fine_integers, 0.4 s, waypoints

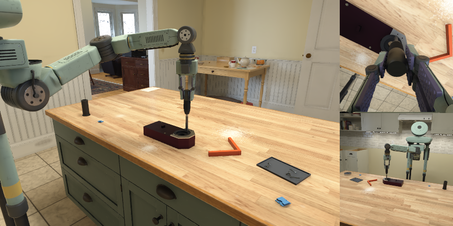R 756 -267 976, 1 -1 -100, 50 -87 1, 30. Base. Camera 3 -878 1222, 69 65 -32, 68 -73 -1
75647,-26735,97571,30229,8074,126,2961,0,0,0

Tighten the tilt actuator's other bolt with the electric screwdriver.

75654,-26734,97232,30400,8036,10,32,0,-3,0
